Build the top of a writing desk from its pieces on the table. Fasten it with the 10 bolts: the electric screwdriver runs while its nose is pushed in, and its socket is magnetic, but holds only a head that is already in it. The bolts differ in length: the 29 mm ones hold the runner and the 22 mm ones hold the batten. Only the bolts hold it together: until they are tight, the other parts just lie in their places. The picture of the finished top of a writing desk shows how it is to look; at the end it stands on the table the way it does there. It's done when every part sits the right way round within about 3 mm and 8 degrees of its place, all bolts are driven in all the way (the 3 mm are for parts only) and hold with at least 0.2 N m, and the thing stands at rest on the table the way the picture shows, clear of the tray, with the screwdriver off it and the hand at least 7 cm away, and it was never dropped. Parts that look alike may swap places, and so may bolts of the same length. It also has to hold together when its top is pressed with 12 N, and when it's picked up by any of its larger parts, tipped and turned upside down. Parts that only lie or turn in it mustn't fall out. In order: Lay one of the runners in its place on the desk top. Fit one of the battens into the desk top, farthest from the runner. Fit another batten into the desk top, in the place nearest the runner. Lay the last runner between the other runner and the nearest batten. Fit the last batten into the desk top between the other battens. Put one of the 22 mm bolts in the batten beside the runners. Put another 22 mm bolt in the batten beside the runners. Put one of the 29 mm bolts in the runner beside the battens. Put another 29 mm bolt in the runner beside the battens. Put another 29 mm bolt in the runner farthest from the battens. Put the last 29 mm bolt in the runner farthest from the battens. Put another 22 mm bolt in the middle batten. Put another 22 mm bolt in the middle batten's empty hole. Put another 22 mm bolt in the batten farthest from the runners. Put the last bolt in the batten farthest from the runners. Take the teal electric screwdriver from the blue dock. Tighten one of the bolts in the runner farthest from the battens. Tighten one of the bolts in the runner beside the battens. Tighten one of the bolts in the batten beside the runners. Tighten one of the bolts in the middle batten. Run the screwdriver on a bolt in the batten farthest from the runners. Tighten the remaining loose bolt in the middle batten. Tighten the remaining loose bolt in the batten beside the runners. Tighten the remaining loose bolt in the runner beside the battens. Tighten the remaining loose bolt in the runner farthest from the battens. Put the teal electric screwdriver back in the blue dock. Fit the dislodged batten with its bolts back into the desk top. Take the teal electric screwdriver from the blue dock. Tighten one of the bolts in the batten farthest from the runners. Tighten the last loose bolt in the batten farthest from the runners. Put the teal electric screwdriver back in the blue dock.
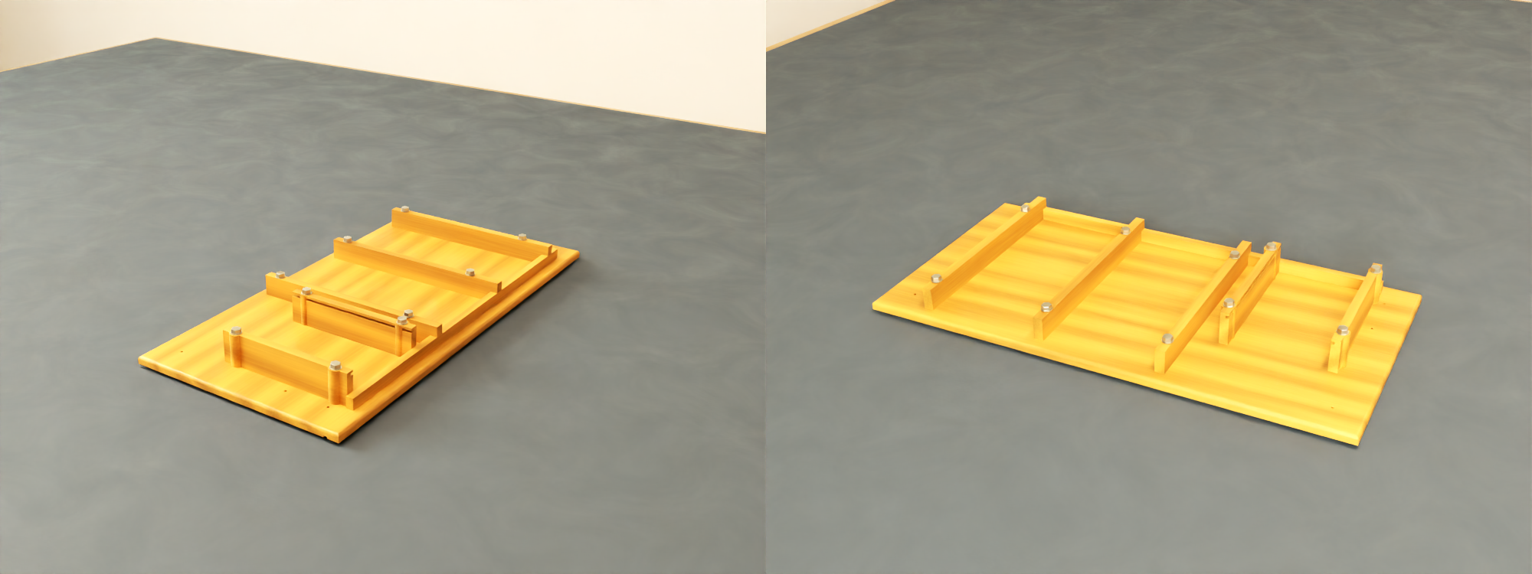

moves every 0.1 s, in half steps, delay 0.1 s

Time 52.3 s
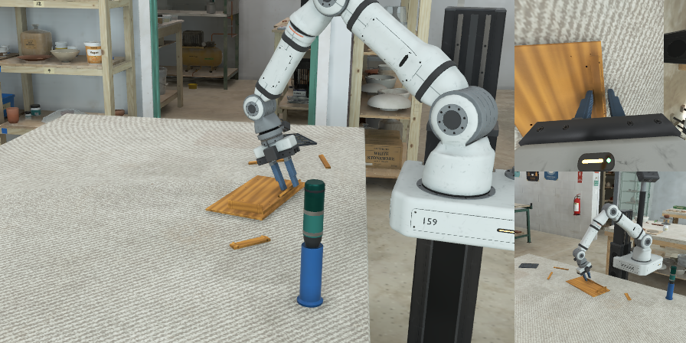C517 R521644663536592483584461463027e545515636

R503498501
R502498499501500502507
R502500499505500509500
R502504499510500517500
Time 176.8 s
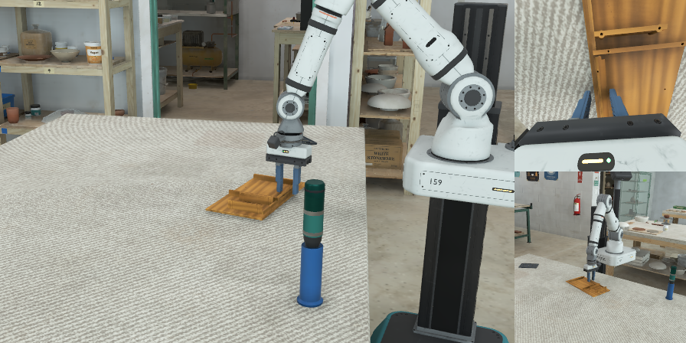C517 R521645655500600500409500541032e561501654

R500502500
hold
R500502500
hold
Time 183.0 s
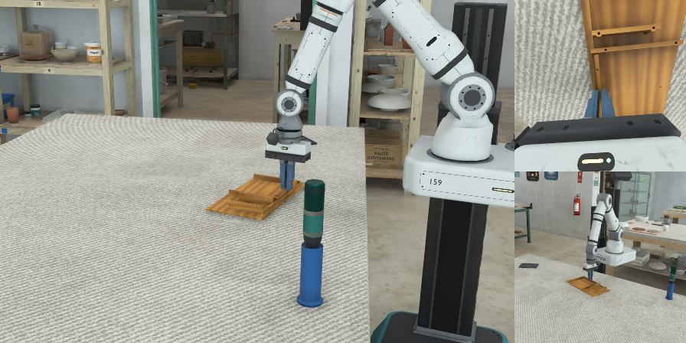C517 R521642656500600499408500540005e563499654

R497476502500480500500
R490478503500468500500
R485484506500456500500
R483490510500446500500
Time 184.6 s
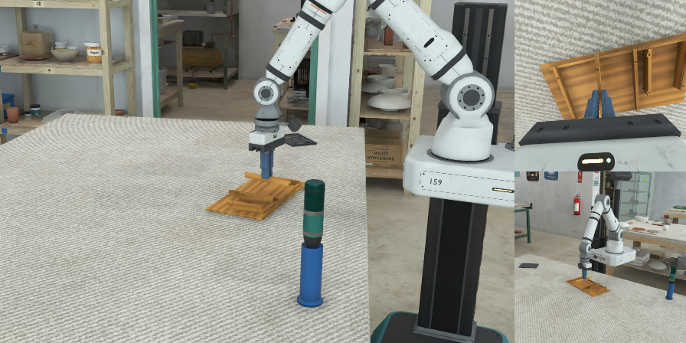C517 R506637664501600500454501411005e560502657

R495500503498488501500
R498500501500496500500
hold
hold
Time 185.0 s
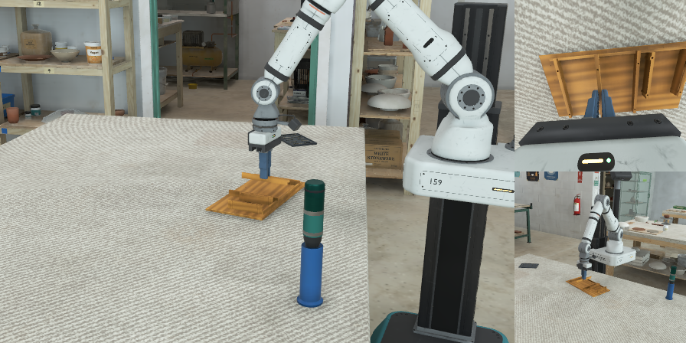C517 R505637665501600500459500409005e559502658

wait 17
R500502500
R499506503
R497514504
R497520504
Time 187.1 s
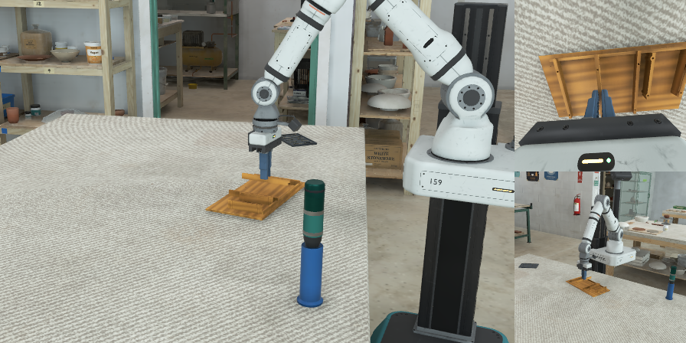C517 R505638665501600500459500409005e558503658

R498522501501500502500
R498518501
R500512500
R500508500
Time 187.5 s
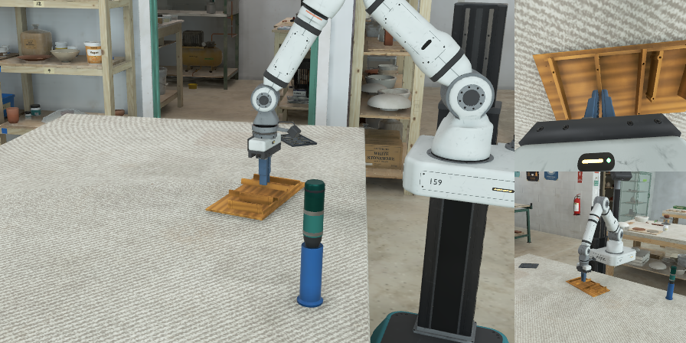C517 R505643665500600500459500409005e556505658

hold
R502504499
hold
R502502499
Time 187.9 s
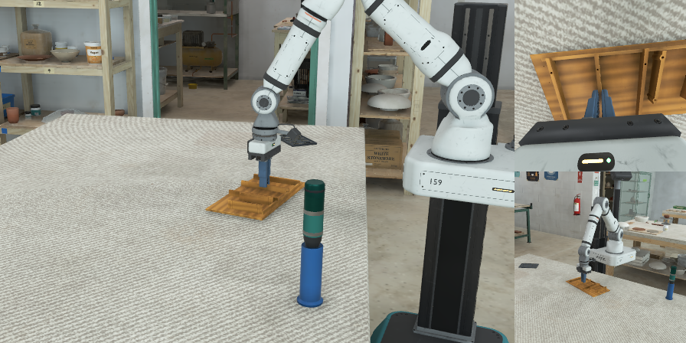C517 R505644665500600500459500409005e556506658

hold
hold
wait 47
R500502500500500500515
R500502500500500500507
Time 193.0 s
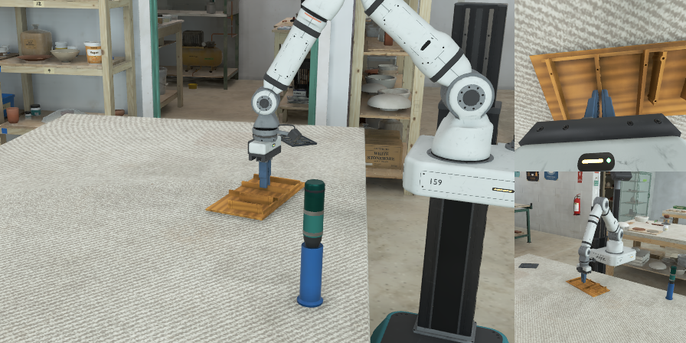C517 R505644665500600500459500409005e556506658

hold
hold
R500498500
R500492500
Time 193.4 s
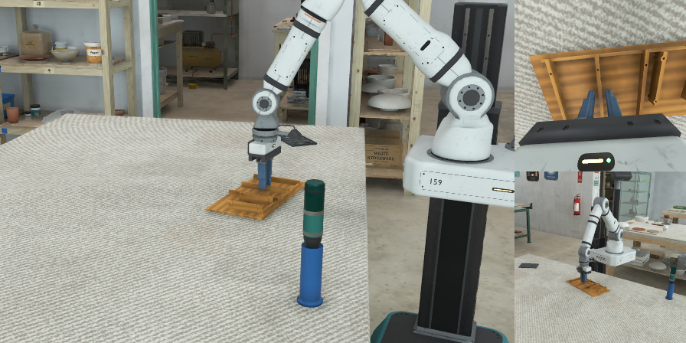C517 R505644665500600500459500409013e556506658

R500486500
R500480500
R500478500
R500476500
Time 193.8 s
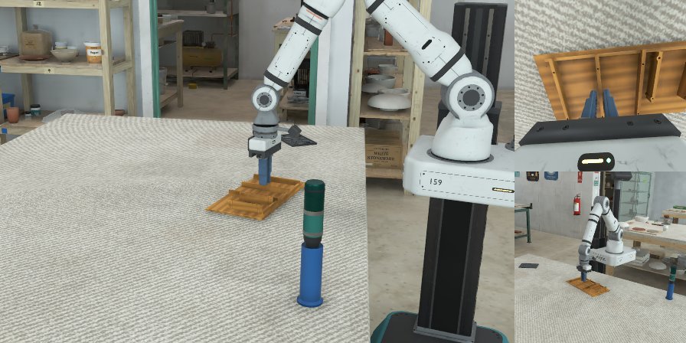C517 R505641665500600500459500409012e557505658

R500470500
R500452500
R501434502
R504438503
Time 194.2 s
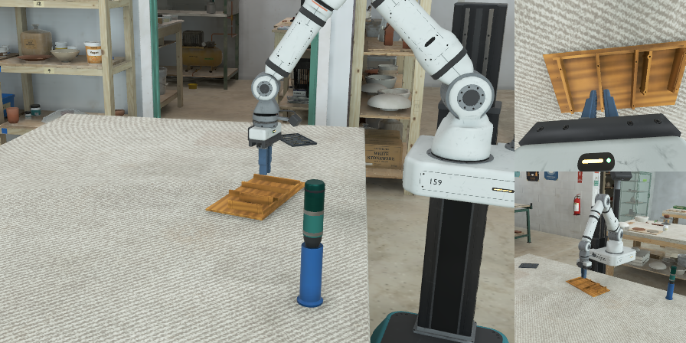C517 R505631665500600500459500409012e564498657

R503456501
R502478499
hold
hold
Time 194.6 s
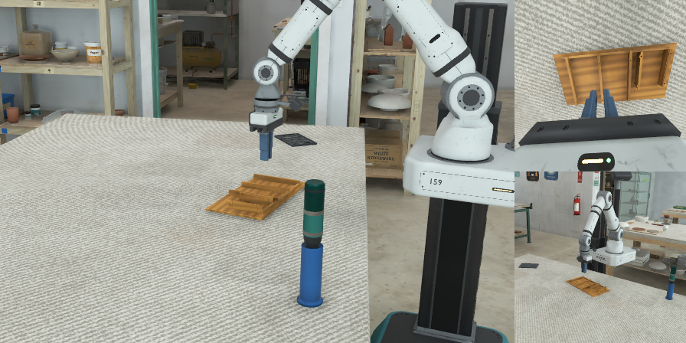C517 R506625665500600500459500409012e567495657

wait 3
R499500503 B500500496
R500500509500502500500 B500500489
R500500521500504500500 B500500480
R501500531500508500500 B500500469
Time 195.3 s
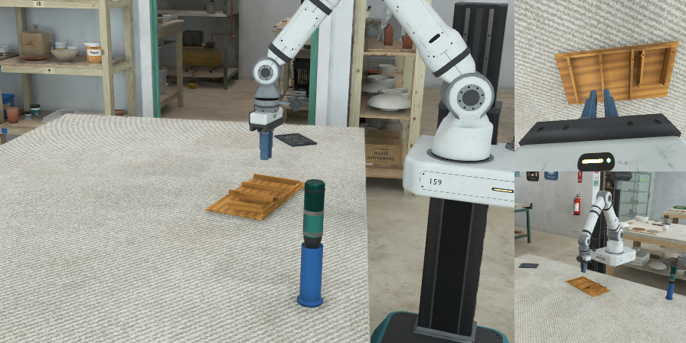C517 R506625668500600500458500409012e567495658

R502500536500508500500 B500500459
R503500539500508500500 B500500451
R503500539500508500500 B501500442
R505500538500510500500 B501500433
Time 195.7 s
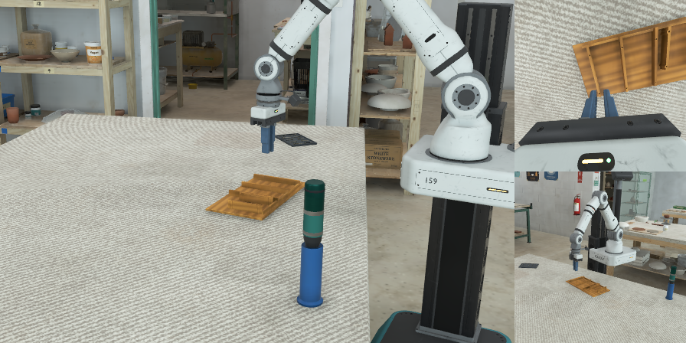C517 R508625689500600500444500417012e568496669

R507500537500508500500 B501500425
R510498535500508500500 B500500416
R510500535500508500500 B501500407
R512502534502508499500 B501500399
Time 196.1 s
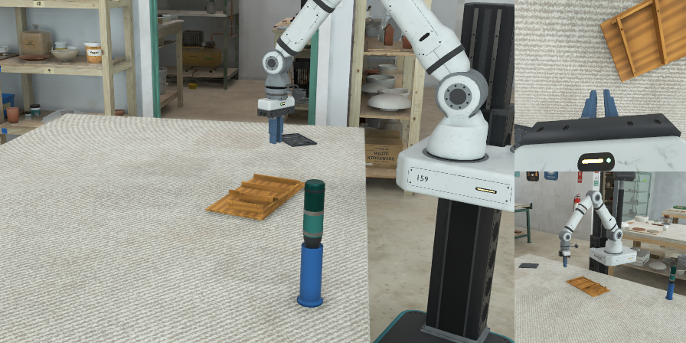C517 R515624711500600500429500429012e570496679

R515500531502508499500 B502500393
R514498524500508500500 B502501388
R513500520500506500500 B501503383
R518498515500504500500 B500503380
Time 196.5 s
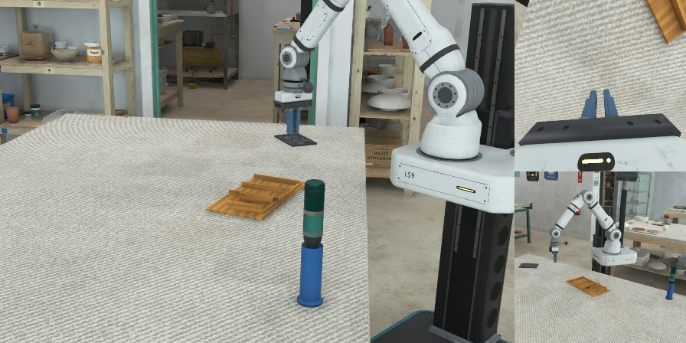C517 R531625741501600500413501451012e575496695

R514500513500504500500 B501501377
R504504511 B500503376
R510498501 B499505375
R510496501501502502500 B501502375
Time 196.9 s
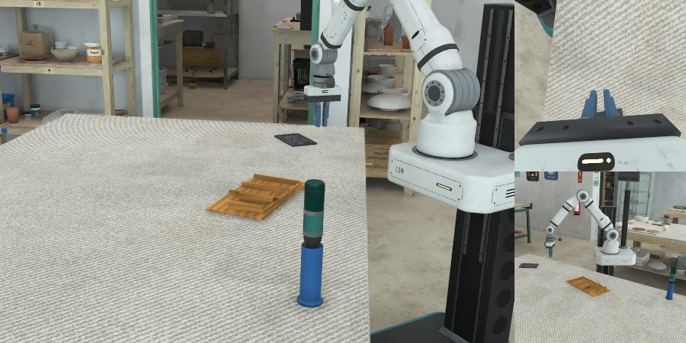C517 R557624766501600499403501476012e587497710

R496506505 B499505375
R502500492500498500500 B497508384
R494492485501496502500 B503501394
R463508500499494498500 B504504397
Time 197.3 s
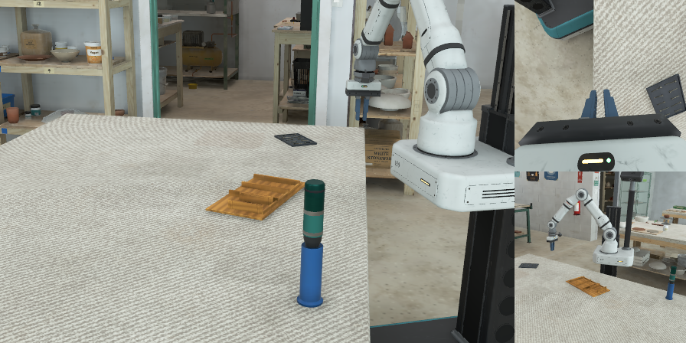C517 R591623785500600500400500505012e603496723

R473500485500494500500 B502510404
R490490478503496501500 B504508399
R488506500 B505508396
R494506497 B502513406
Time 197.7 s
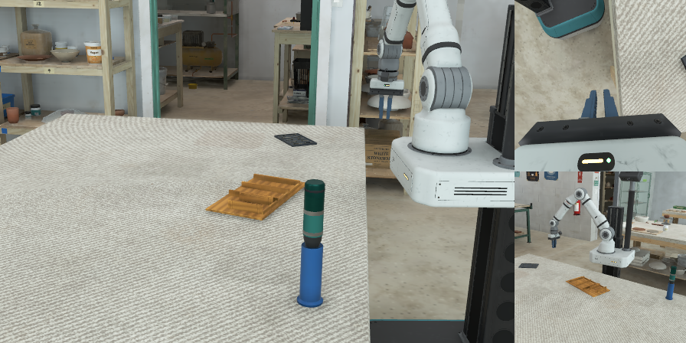C517 R611625793501600500403501523012e614495729

R497492483501498502500 B502510409
R481502499 B503509412
R473506506499496498500 B501514424
R476492486502494499500 B501514431
